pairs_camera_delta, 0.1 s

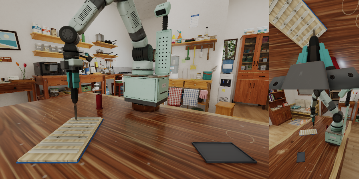R -294 -20 583, -1 99 16, -84 -9 53, 28. Camera 270, 1 -99 -16

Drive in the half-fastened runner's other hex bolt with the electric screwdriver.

position x=+0 y=+1 z=+1 grip=-28
